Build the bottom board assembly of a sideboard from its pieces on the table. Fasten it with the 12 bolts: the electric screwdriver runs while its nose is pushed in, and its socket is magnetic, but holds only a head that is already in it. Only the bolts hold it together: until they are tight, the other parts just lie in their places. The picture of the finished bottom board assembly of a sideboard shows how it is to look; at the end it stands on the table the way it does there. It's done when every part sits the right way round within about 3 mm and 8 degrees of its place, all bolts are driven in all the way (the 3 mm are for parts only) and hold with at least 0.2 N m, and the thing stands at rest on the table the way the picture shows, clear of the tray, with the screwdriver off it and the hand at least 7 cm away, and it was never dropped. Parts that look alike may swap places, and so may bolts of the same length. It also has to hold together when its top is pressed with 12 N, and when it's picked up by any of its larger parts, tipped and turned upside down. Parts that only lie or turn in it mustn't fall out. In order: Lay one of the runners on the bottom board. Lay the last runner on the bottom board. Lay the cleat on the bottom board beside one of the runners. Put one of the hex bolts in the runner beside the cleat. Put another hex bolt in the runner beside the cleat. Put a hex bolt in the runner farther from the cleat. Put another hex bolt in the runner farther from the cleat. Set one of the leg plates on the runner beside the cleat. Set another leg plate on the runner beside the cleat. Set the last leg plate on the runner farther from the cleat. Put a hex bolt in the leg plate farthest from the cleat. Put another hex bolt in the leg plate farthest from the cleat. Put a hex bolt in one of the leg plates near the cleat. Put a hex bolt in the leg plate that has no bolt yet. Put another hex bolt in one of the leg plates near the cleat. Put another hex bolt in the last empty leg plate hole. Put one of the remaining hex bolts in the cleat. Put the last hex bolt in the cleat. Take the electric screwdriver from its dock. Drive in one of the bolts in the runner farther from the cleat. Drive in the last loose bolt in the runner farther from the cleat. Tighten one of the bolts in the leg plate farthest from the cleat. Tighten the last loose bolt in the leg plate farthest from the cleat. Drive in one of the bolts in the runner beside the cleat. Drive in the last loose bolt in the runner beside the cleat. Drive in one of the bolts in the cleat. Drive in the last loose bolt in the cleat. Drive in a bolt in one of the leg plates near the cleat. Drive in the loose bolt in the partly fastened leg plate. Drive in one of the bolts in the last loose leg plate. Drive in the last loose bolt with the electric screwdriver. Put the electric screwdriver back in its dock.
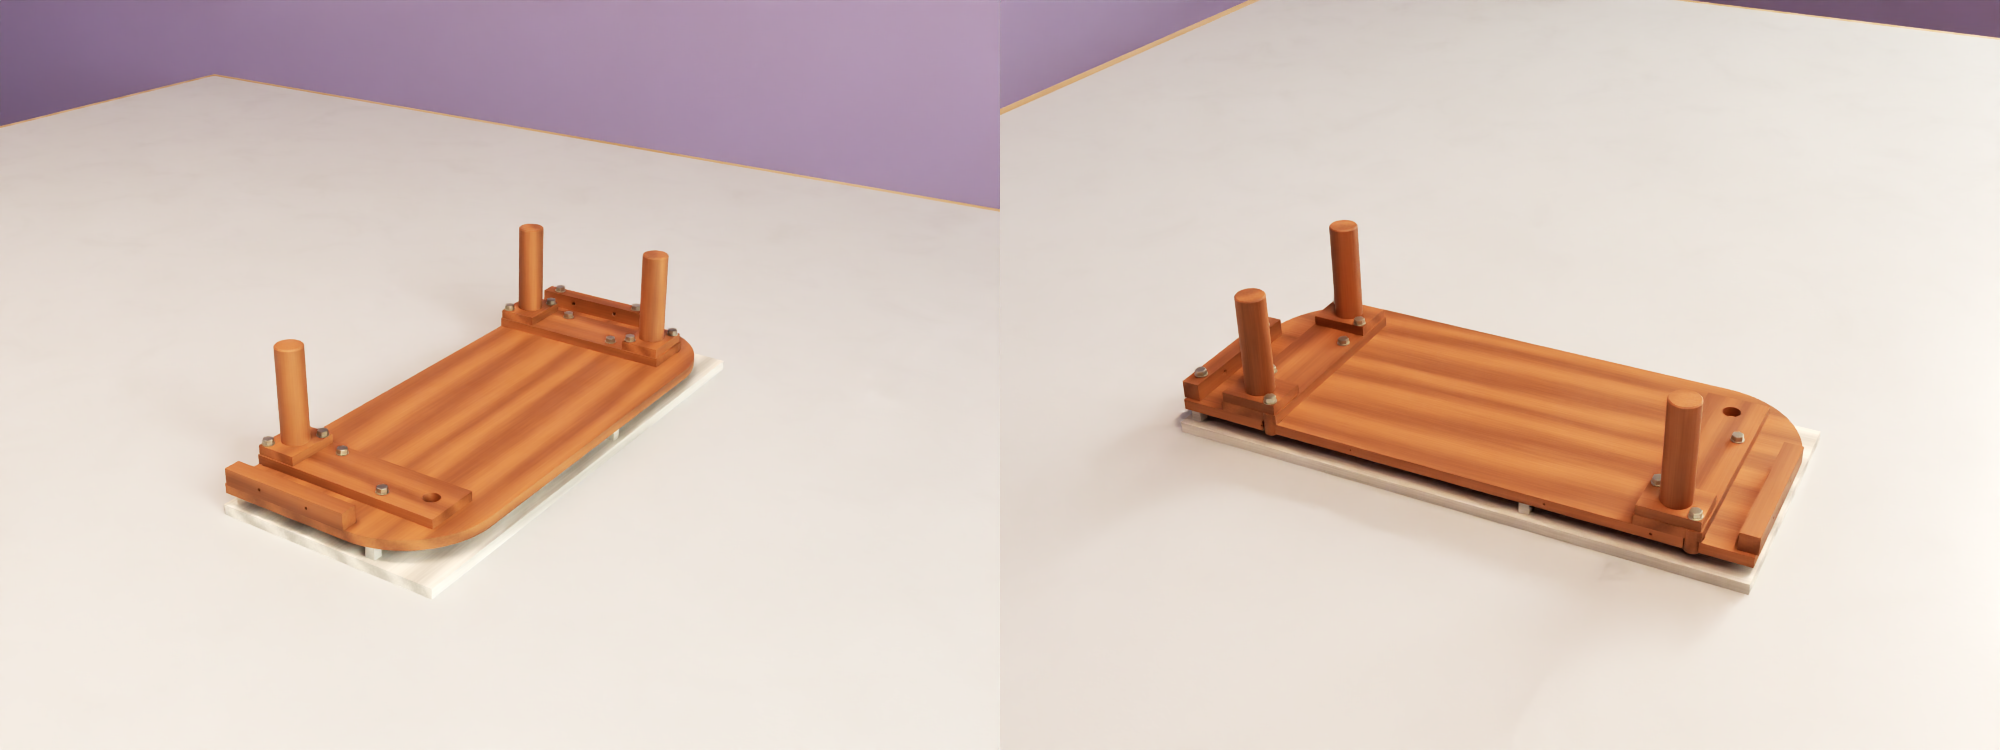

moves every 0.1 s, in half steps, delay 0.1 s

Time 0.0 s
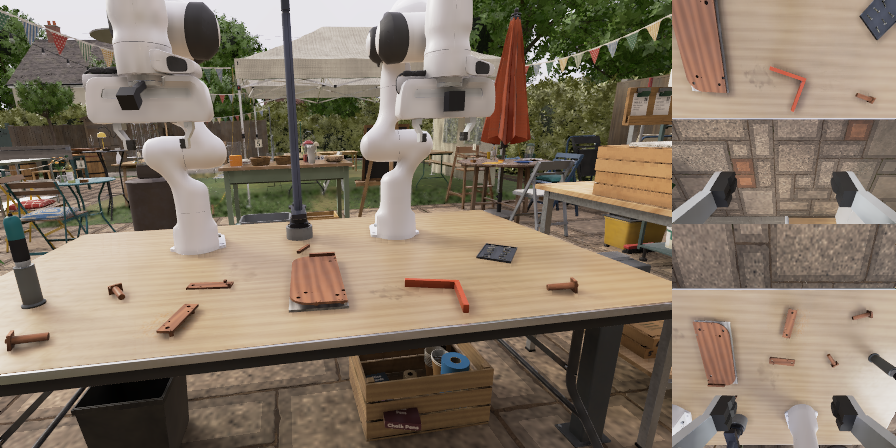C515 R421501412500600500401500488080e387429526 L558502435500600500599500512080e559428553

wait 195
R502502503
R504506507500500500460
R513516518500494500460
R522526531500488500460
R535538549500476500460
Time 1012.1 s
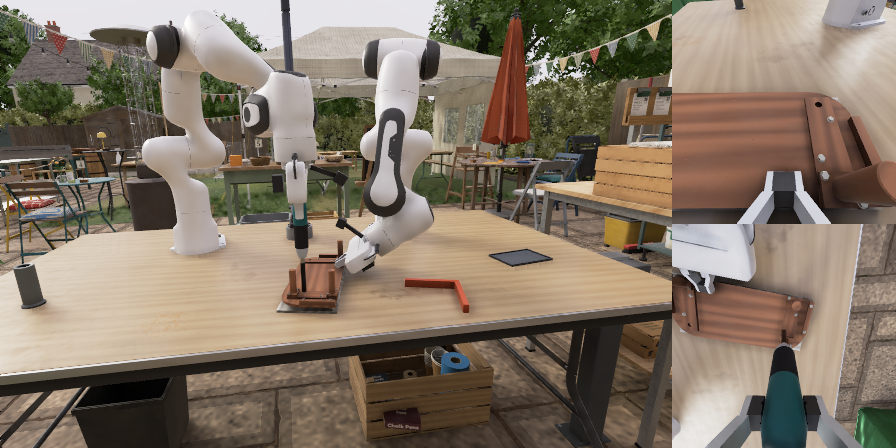C515 R481540437501600500506500400031e406437515 L500584478415552510513500599000e551447514

R500508500
R500510500
R500510500
R500510500
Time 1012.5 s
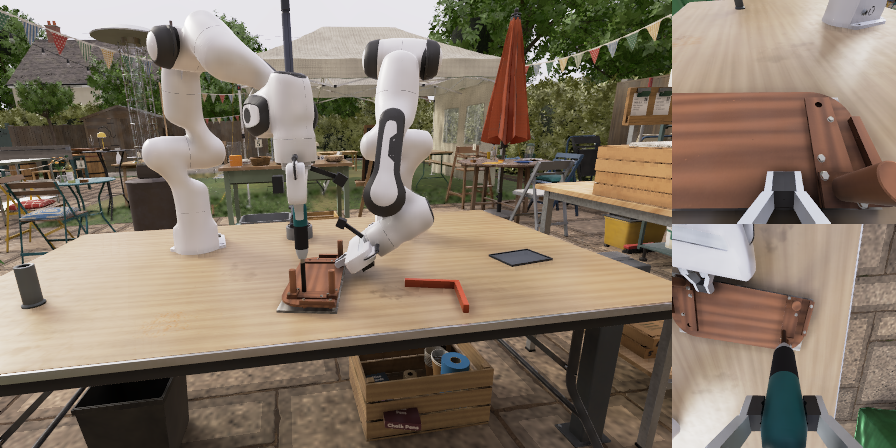C515 R481540437502600500506500400031e406437515 L500584478415552510513500599000e551447514

hold
R500508500
hold
hold
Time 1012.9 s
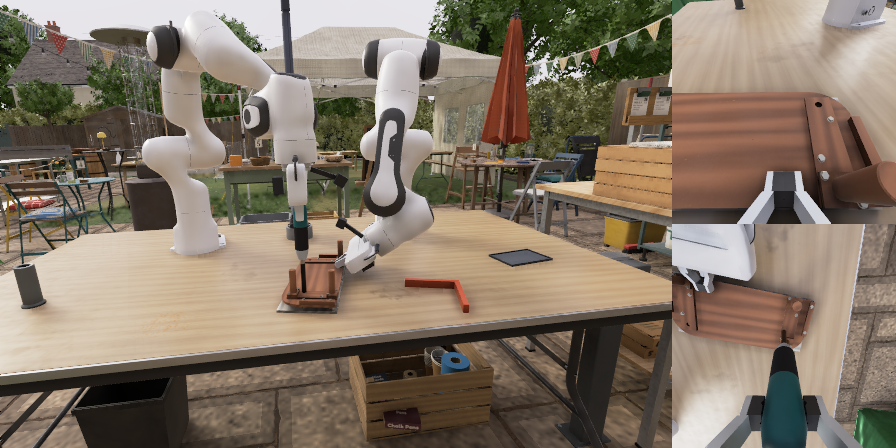C515 R481541437502600500506500400031e406438514 L500584478415552510513500599000e551447514

hold
hold
R500504500
R500498500
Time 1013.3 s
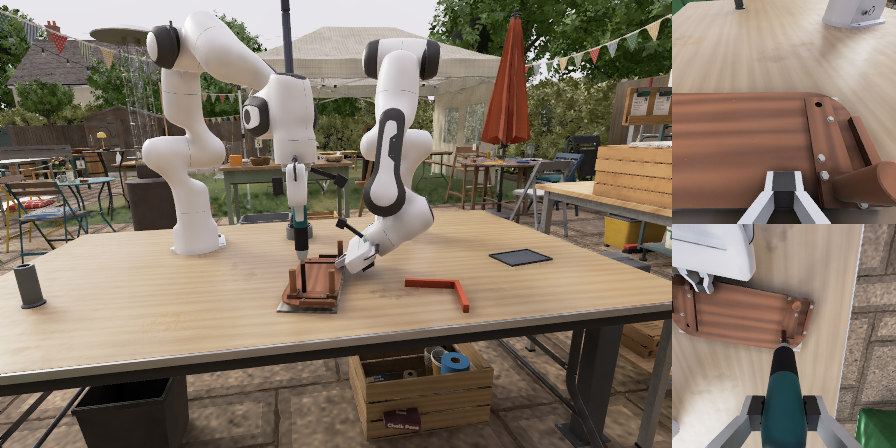C515 R481541437502600500506500400031e406438514 L500584478415552510513500599000e551447514

R500494500
hold
hold
R500502500
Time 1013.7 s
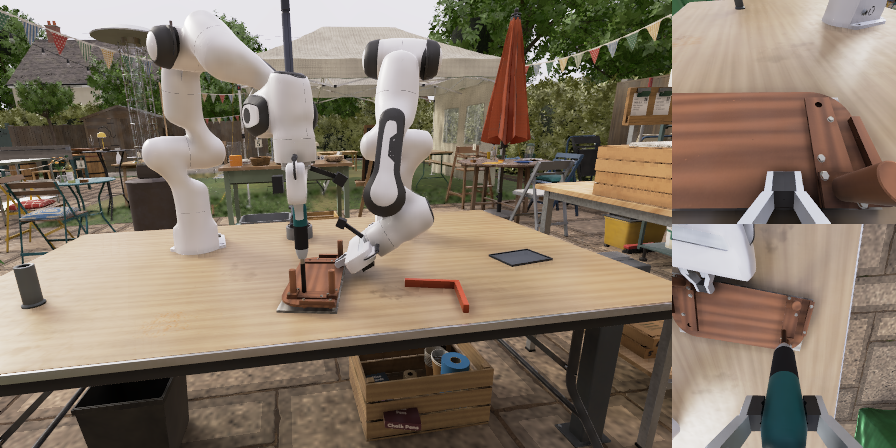C515 R480540437502600500506500400031e406437515 L500584478415552510513500599000e551447514

R500506500
R500510500
R502510499
R500508500
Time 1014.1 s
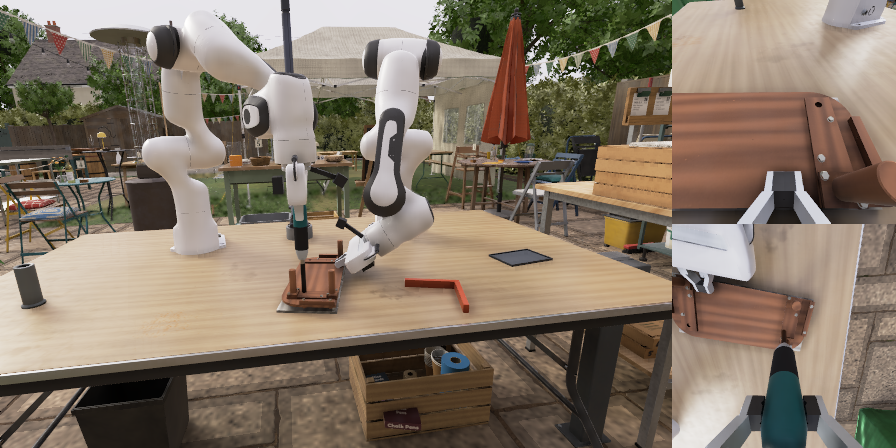C515 R480541437502600500506500400031e406438515 L500584478415552510513500599000e551447514

hold
hold
hold
hold
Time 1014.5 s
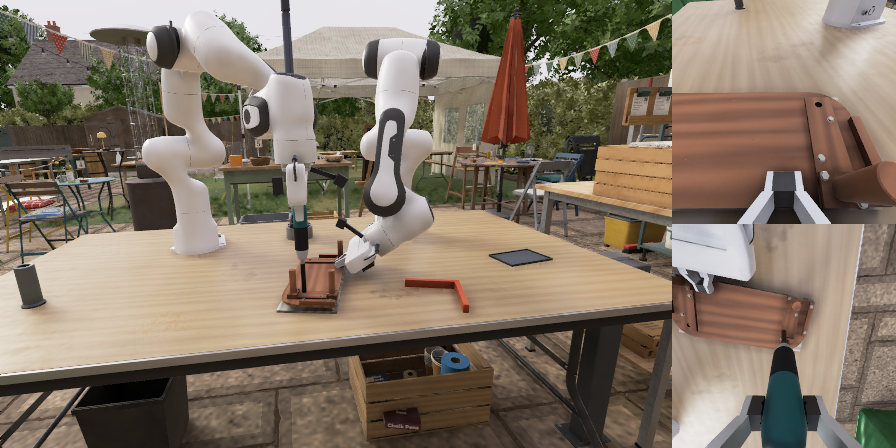C515 R481541437502600500506500400031e406438514 L500584478415552510513500599000e551447514

hold
hold
hold
hold
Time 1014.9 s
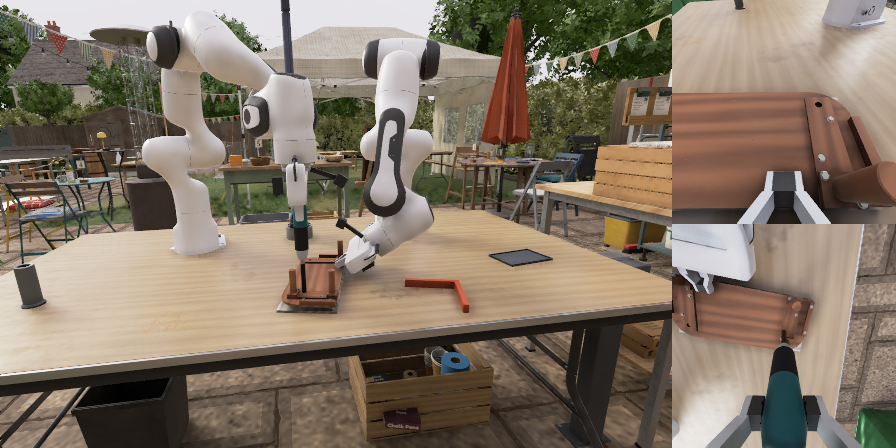C515 R481541437502600500506500400031e406438514 L500584478415552510513500599000e551447514

hold
hold
hold
hold
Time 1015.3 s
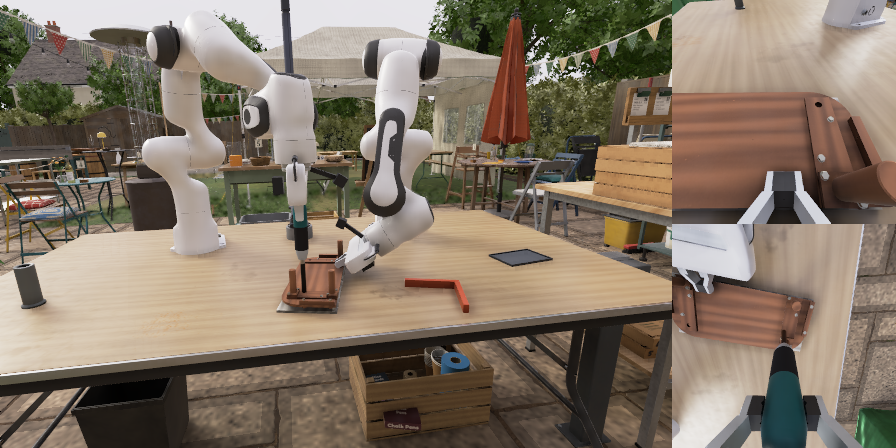C515 R481541437502600500506500400031e406438514 L500584478415552510513500599000e551447514

hold
hold
hold
hold
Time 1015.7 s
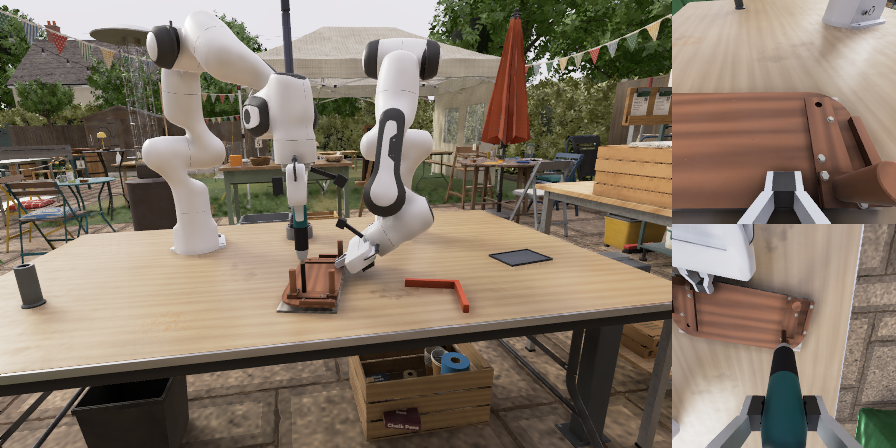C515 R481541437502600500506500400031e406438514 L500584478415552510513500599000e551447514

hold
hold
hold
hold
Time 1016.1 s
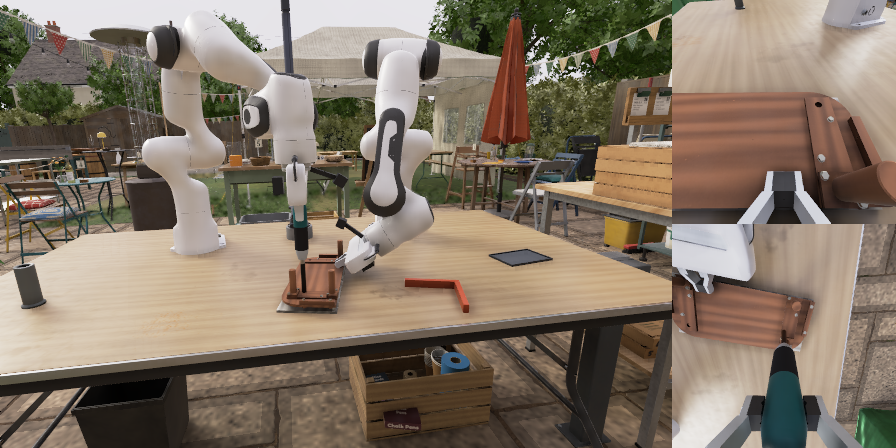C515 R481541437502600500506500400031e406438514 L500584478415552510513500599000e551447514

hold
hold
hold
hold
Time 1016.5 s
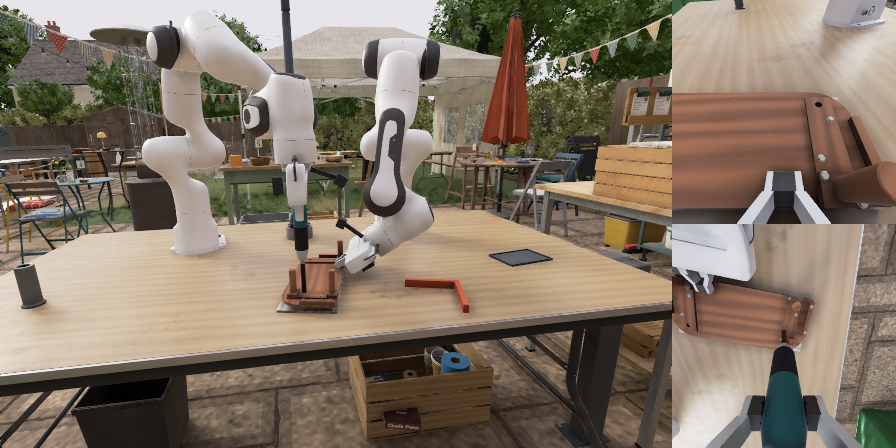C515 R481541437502600500506500400031e406438514 L500584478415552510513500599000e551447514

hold
hold
hold
hold
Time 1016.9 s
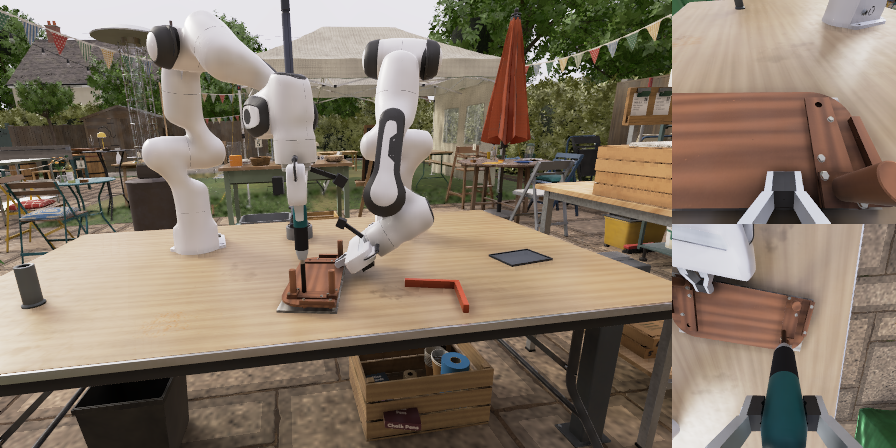C515 R481541437502600500506500400031e406438514 L500584478415552510513500599000e551447514

hold
hold
hold
hold
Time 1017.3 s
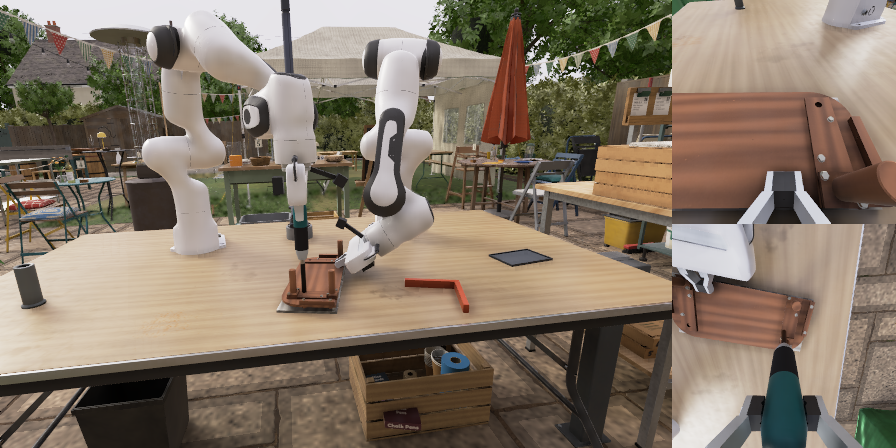C515 R481541437502600500506500400031e406438514 L500584478415552510513500599000e551447514

hold
hold
hold
hold
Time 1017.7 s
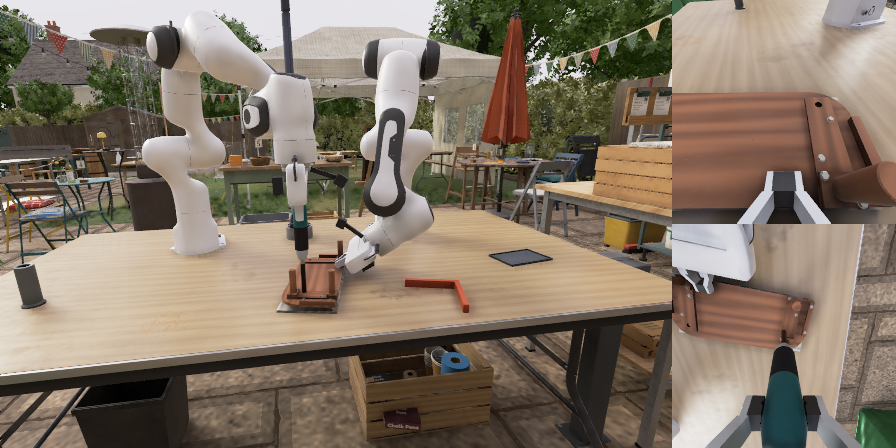C515 R481541437502600500506500400031e406438514 L500584478415552510513500599000e551447514

hold
hold
hold
hold
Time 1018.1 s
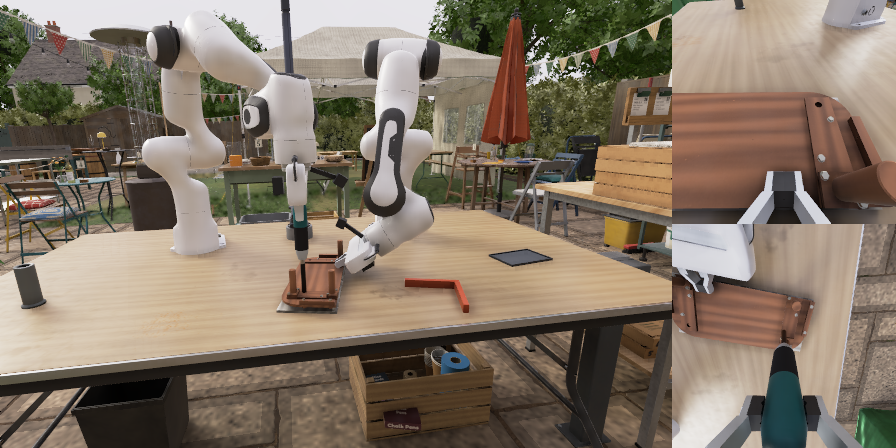C515 R481541437502600500506500400031e406438514 L500584478415552510513500599000e551447514

hold
hold
hold
hold
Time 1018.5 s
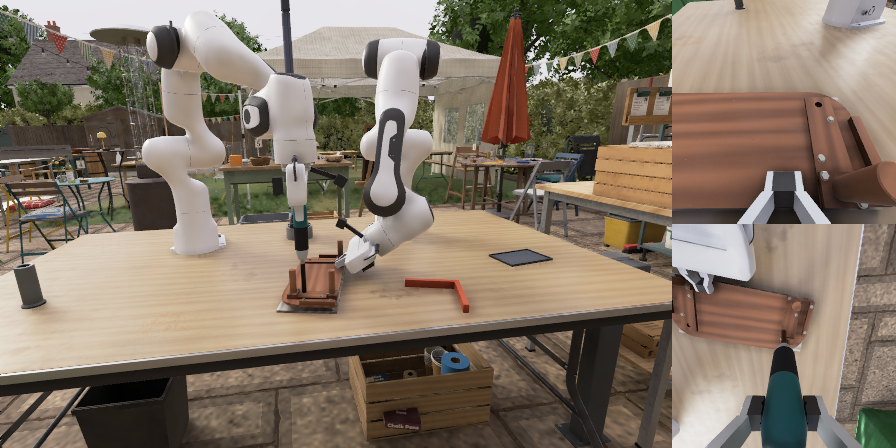C515 R481541437502600500506500400031e406438514 L500584478415552510513500599000e551447514

hold
hold
R500506500
R500504500
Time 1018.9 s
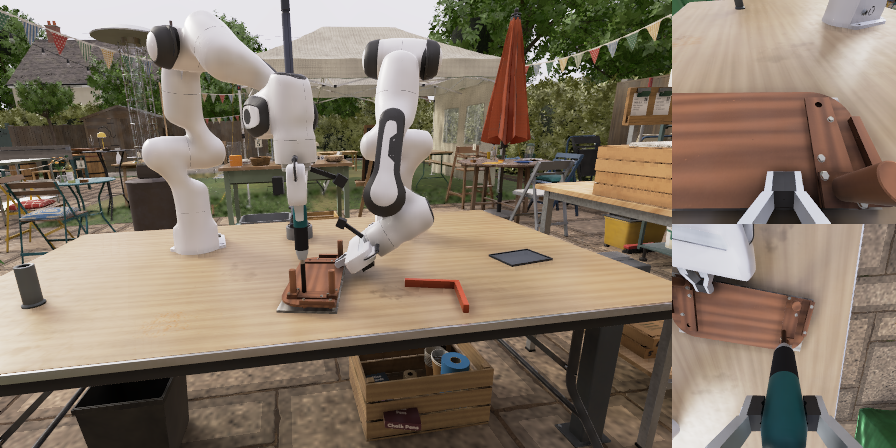C515 R481541437502600500506500400031e406438514 L500584478415552510513500599000e551447514

R500498500
R500490500
R500476500
R500458500
